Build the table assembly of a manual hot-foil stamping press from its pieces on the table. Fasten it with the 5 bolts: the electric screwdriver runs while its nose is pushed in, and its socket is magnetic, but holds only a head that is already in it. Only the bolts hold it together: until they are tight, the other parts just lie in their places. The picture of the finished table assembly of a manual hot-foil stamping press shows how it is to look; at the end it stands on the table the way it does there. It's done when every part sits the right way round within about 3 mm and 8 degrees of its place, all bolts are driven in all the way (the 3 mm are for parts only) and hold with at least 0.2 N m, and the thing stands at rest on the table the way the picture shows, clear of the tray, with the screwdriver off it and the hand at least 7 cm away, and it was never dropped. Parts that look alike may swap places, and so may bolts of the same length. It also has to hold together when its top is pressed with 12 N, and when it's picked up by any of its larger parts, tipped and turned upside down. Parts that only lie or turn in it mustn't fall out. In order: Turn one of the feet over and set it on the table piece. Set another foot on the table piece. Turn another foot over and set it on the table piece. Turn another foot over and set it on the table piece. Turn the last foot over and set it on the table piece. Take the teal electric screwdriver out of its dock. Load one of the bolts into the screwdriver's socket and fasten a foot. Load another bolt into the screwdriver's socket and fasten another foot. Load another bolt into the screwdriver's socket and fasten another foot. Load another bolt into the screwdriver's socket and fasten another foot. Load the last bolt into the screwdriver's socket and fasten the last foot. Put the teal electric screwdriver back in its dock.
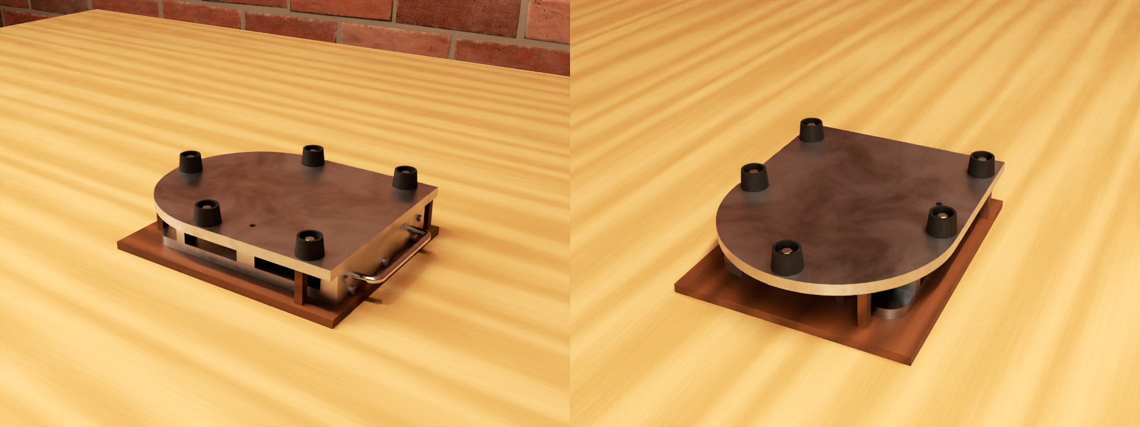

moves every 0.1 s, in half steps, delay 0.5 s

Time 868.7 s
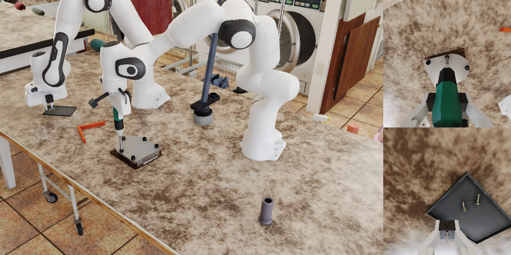C530 R321724678500600500579500561003e392585686 L431678578500600500447501585033e540580568

hold
L501508498
hold
hold
L503508499
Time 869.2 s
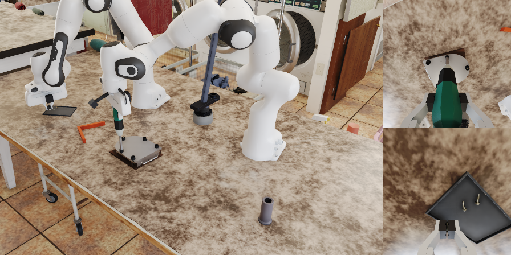C530 R321724678500600500579500561003e392585686 L431678578500600500447501585033e540580568

hold
L501508498
hold
hold
L502508501
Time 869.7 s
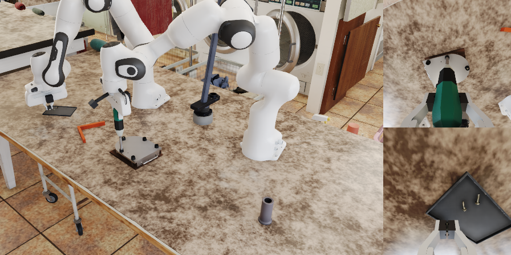C530 R321724678500600500579500561003e392585686 L431679578500600500447501585033e540580568

hold
L501508498
L501508498
hold
hold
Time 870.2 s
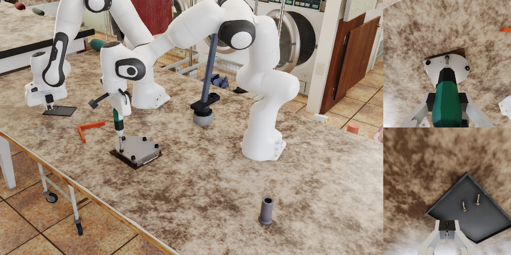C530 R321724678500600500579500561003e392585686 L431679578500600500447501585033e539580567

L501508498
hold
hold
L502508501
hold
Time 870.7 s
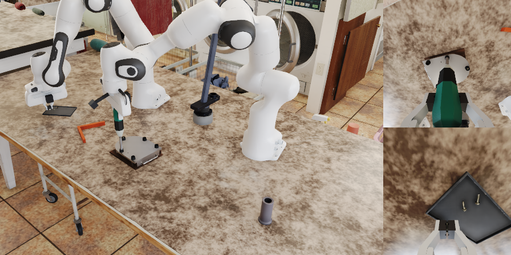C530 R321724678500600500579500561003e392585686 L431679578500600499447501585033e539580567

hold
L501508498
hold
Le489476592
hold
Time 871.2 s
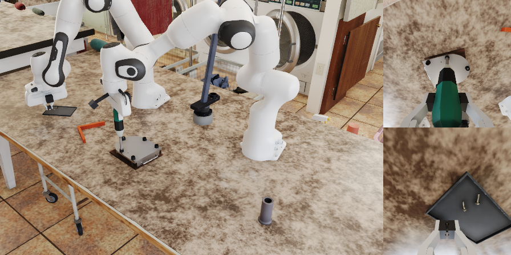C530 R321724678500600500579500561003e392585686 L431679578500600499447501585033e539580567

hold
hold
hold
hold
hold
hold
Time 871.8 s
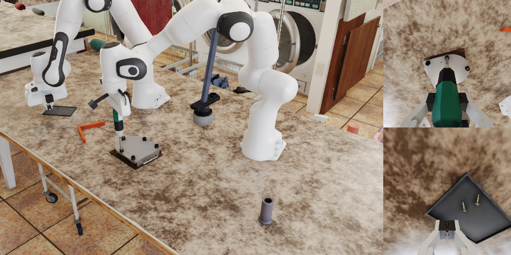C530 R321724678500600499579500561003e392585686 L430679578500600500447500585033e538577579

hold
hold
hold
hold
hold
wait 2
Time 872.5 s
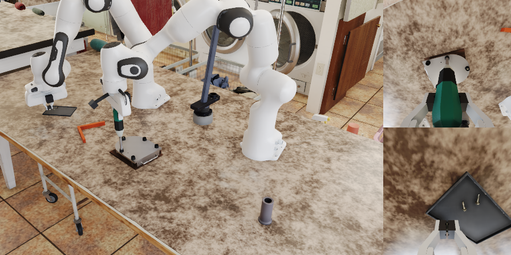C530 R321724678500600500579500561003e392585686 L430679578500600499447501585033e538577579

hold
hold
hold
hold
hold
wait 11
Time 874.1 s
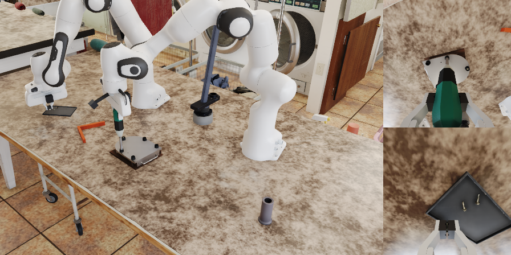C530 R321724678500600500579500561003e392585686 L430679578500600499447501585033e538577579

hold
hold
hold
hold
hold
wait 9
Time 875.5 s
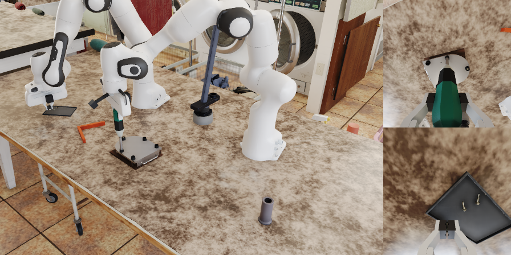C530 R321724678500600500579500561003e392585686 L430679578500600499447501585033e538577579

R500500500500500500490
R504494497 L502500501
R511486492 L502490501
R526480477497498496500 L497468505
R545480462493498492500 L493446510
R558480448487496485500 L477428525
R564484444482494478500 L463432540
R564484449478494472500 L449438555
R563482452474494470500 L439444562
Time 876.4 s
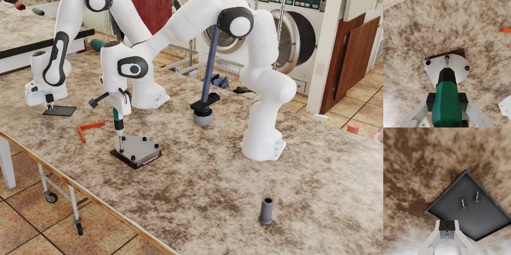C530 R322723677500600500580500561002e393584686 L431678578500600499447501585033e539577580

R559482451474496472500 L437448563
R558484448474496472500 L438448564
R559484446474494470500 L442448561
R557484445474494472500 L445452560
R556482447474496472500 L452468550
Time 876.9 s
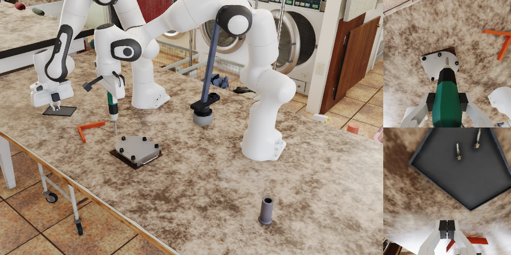C530 R339718663517597485576496564002e400578691 L422661588500600499447501585033e536578582

R556482447474496472500 L460488538
R556480447473496474500 L474506523
R560480449473496474500 L488514512
R559478451473496474500 L496510505
R561478452471496473500
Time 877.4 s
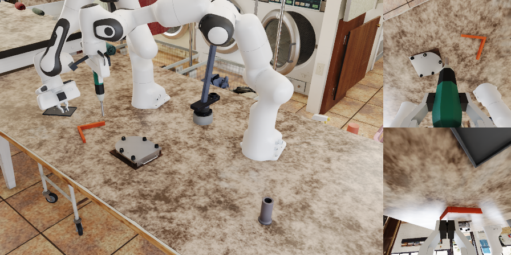C530 R354713649541584465572493569002e401577692 L406648605500600500447500585033e523587586

R559480451471498473500
R557482450473498474500
R557482450473498474500 L500498500
R560480449470498475500
R563480446470498475500
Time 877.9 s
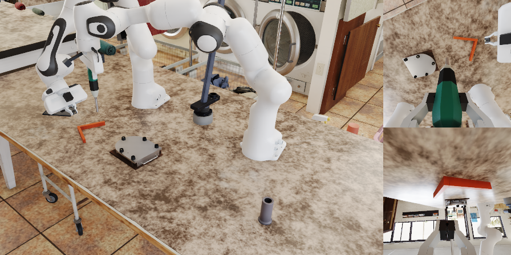C530 R370708635560562450567494574002e400578691 L401650609500600500447500585033e519591587

R567482443474498476500
R566486445481500480500
R560490449486500487500
R545496462
R528500478
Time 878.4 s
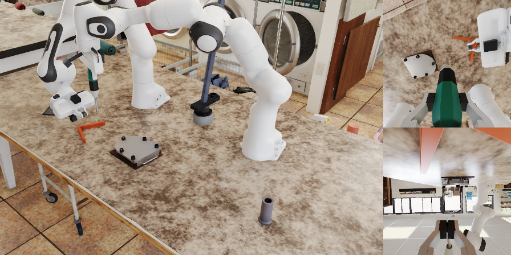C530 R386703622572533439565498576002e395582688 L401650609500600500447500585033e519591587

R513502491
hold
hold
hold
hold
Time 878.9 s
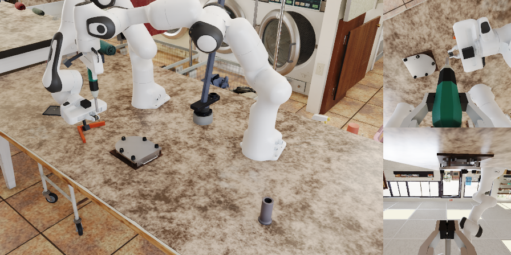C530 R401700609576515437564501577002e394584683 L401650609500600500447500585033e519591587

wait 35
L500500500
L502508496
L503518495
L501522494
L501520498
R500498500 L502514501
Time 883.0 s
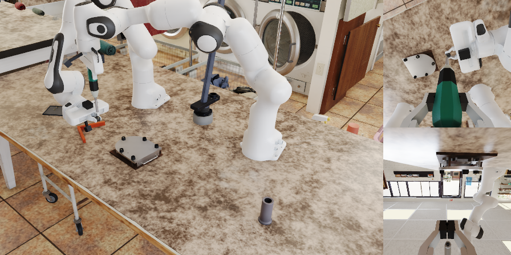C530 R402700608576515437564501577002e394584683 L401650609500600500447500585033e519591587

L500506500
L500500500
L500500500500504500500
L500500500500518500500
L500502500500532500500
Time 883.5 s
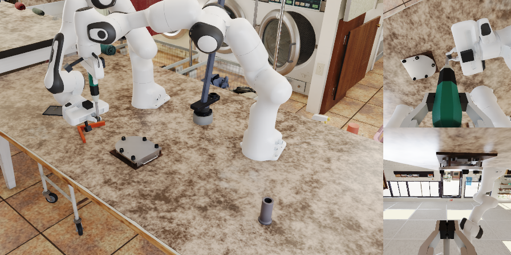C530 R402700608576515437564501577002e394584683 L402656608500600500447500585033e519591586

L500502500500538500500
L502502501500538500500
L503500499500538500500
L501500498500538500500
L500502500500538500500
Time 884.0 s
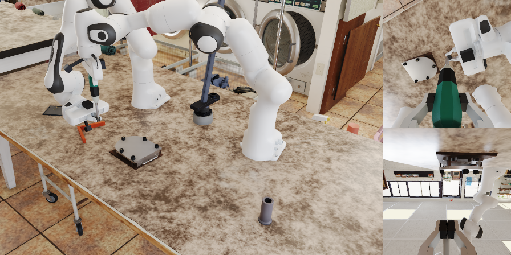C530 R402700608576516437564501577002e394584683 L402656608500600500459500591033e519591586

L499502502500538500500
L499502502500538500500
L499504502500538500500
L500504500500538500500e497506488
R500498500498500499500 L500502500500538500500
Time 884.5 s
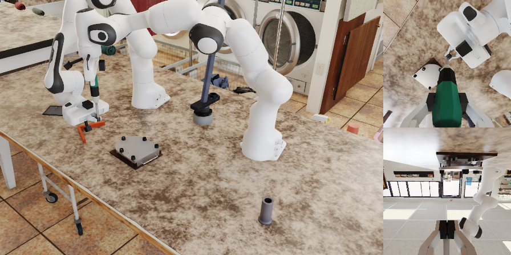C530 R402700608576516437564501577002e394584683 L402656608499600500494500600033e519591584

L500500500500536500500
L500498500500536500500
L500498500500538500500
L502500501500538500500
L502498501500538500500
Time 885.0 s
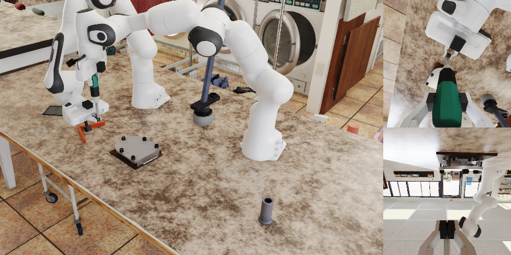C530 R402700608576515437564501577002e394584683 L402657609500600500531500595033e518592582

L502498501500538500500
L500500500500538500500
L500500500500530500500
L501502498501502498500
L501502498500478500500
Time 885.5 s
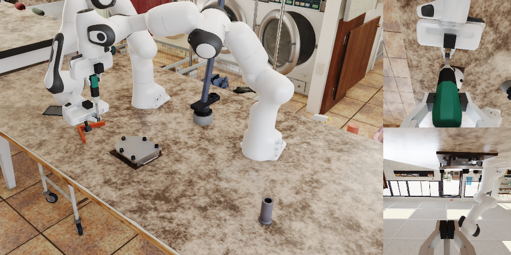C530 R402700608576515436564501577001e394584683 L402657609499600500559500580033e518593581

L500500500500480500500
hold
L500498500
hold
hold
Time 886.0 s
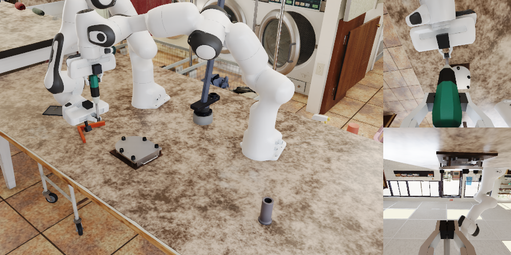C530 R402700608576515436564501577001e394584683 L402657608499600501571500570033e519593580

hold
hold
hold
hold
hold
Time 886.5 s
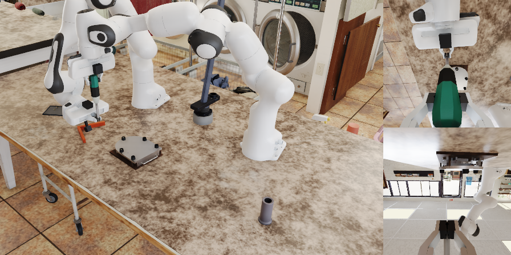C530 R402700608576515437564501577002e394584683 L402657609499600500569500572033e519592580

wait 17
R500500500500500500520
hold
hold
hold
hold
hold
hold
hold
hold
R494500504 L506496496
R485498513 L516494490
R466500528502500501500 L537496487
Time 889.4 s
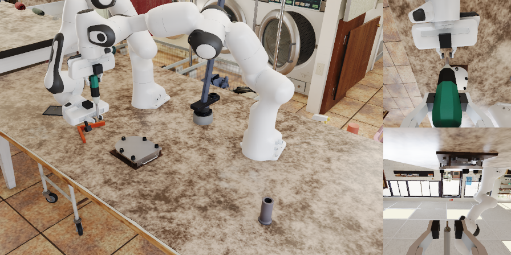C530 R402700608576515437564501577022e394584683 L402657609499600500569500572033e519593580

R451502547505500504503 L563502488
R437506558510500511500 L586510488
R433512561516500519500 L597516487
R433514561521500526495 L606518487e589442518
R436516560524500529494 L608520487501500498500
R437514557524500529500 L606522487
R439518553524500529494 L603522489501500498500
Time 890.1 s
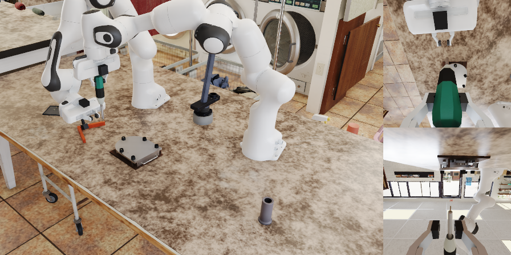C530 R396700614576517437564500577022e393584686 L410657606499600500569501572033e526586579

R439516553526500530500 L589526490
R439514553526500530500 L571534490
R440512556526500530500 L546534491
R441516558526498530500 L521526497
R439516557526500530500 L507514499
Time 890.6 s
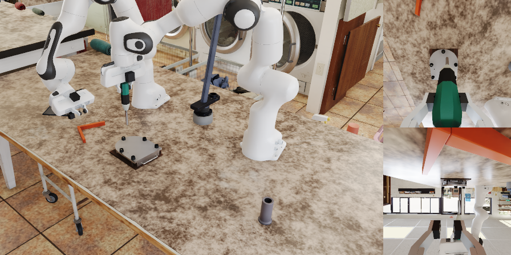C530 R377704632568546443564500576018e399578692 L440663603498600501569500572033e554569592

R438516555526500530497 L502504501
R440514556526500530507
R440514560526500530500
R439514562525500532500
R438514559525500532500
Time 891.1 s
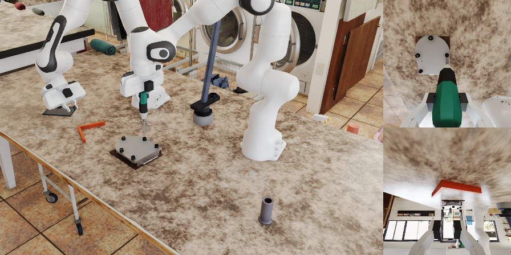C530 R360708647552574457564500577018e403576694 L453672601499600501569500572033e560567601

R438514559526500530500
R439516562524500529500
R440520565524500529500e480510499
R441522567524500529500
R444526562520500523500
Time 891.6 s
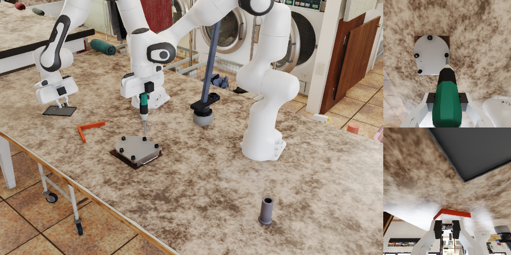C530 R344712663529592475565500576015e403575695 L453672601499600501569500572033e560567601

R449532551513500515500
R464536534
R483532516502500505500
R496522505
hold
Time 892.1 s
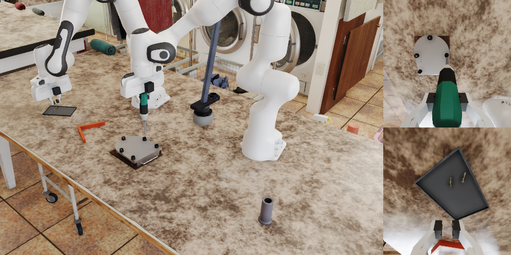C530 R328717680505600495565500576015e397579694 L453672601499600501569500572033e560567601

hold
hold
hold
hold
hold
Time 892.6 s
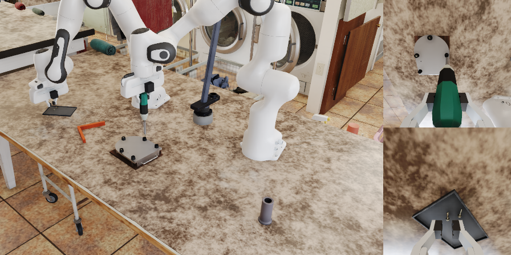C530 R322724687500600499565500576015e391583693 L453672601499600501569500572033e560567601

hold
hold
hold
hold
hold
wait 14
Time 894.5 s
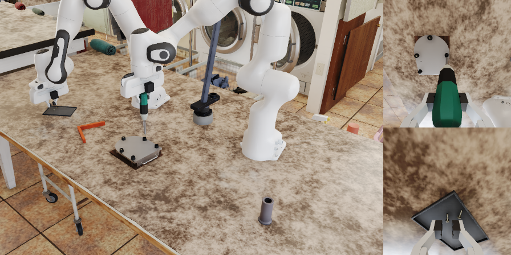C530 R322724687500600499565501576015e391583692 L453672601499600501569500572033e560567601

hold
hold
hold
hold
hold
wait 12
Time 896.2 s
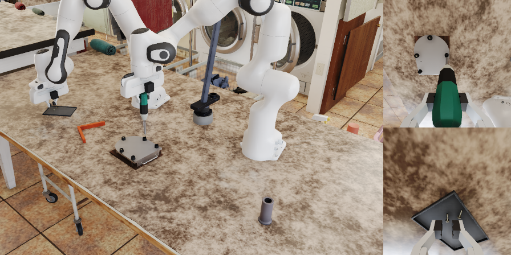C530 R322724687500600499565501576015e391583692 L453672601499600501569500572033e560567601

hold
hold
hold
hold
hold
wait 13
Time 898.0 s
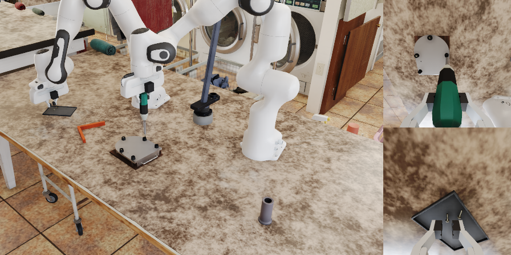C530 R322724687500600499565501576015e391583692 L453672601499600501569500572033e560567601

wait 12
R501502498500500500495
R502510496500498500500
R502518496500498500494
R501522498501498498500
R498518499
R500512500
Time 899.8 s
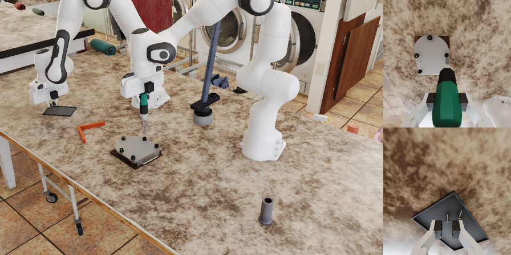C530 R322724687500600499565501576015e391583692 L453672601499600501569500572033e560567601

R500506500
hold
hold
hold
hold
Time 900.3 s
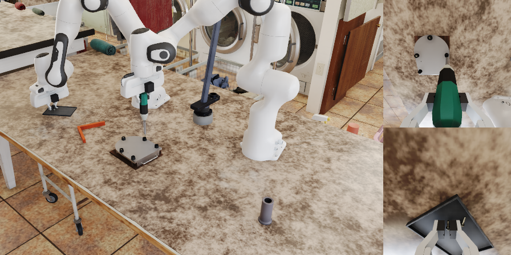C530 R322729686501600500564500577007e388586691 L453672601499600501569500572033e560567601

hold
hold
hold
hold
hold
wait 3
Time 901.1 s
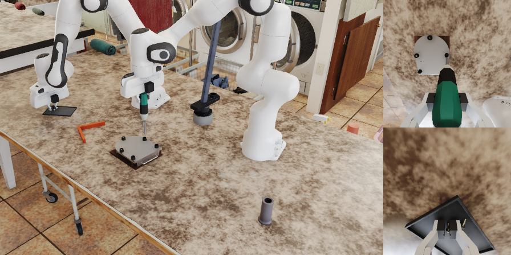C530 R322729686501600500564500577007e388586691 L453672601499600501569500572033e560567601

hold
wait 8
R500500500500500500497
hold
hold
hold
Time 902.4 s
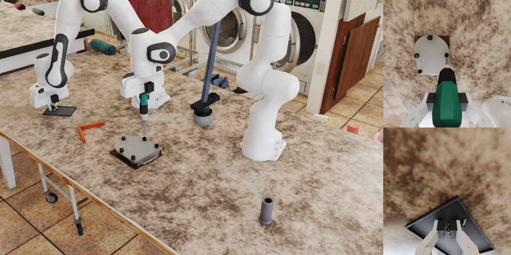C530 R322729686501600500564500577007e388586691 L453672601499600501569500572033e560567601

hold
hold
hold
hold
hold
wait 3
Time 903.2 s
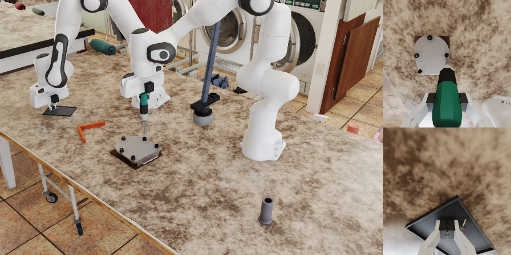C530 R322729686501600500564500577002e388586691 L453672601499600501569500572033e560567601

hold
hold
hold
hold
hold
